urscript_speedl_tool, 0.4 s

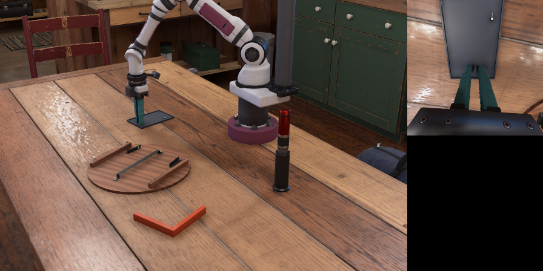R -242 733 1752, 0 100 0, 59 0 -81, 13. Camera 1509, -1 41 91, 100 2 0

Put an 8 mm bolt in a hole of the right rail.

speedl(in_tool([0.000, 0.000, 0.000, 0.00, 0.00, 0.00]), a=5)
rq_move(255)
